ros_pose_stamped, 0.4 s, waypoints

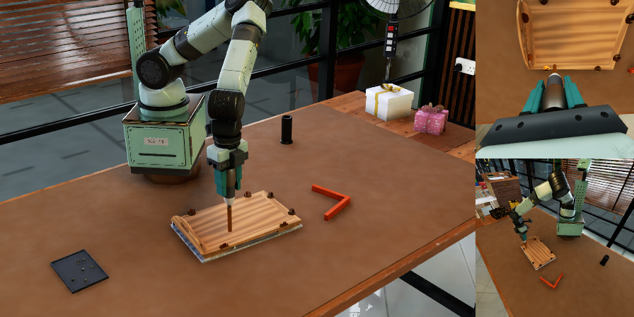R 267 -405 185, 0 0 -100, 65 76 0, 37. Camera 485 -1601 875, -14 88 -45, 99 15 -2
pose: {position: {x: 0.2666, y: -0.4052, z: 0.1851}, orientation: {x: -0.345, y: -0.938, z: -0.001, w: 0.003}}
gripper: {position: 0.0372}

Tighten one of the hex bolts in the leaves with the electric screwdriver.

pose: {position: {x: 0.2658, y: -0.4236, z: 0.1685}, orientation: {x: -0.348, y: -0.938, z: -0.002, w: 0.001}}
gripper: {position: 0.0001}
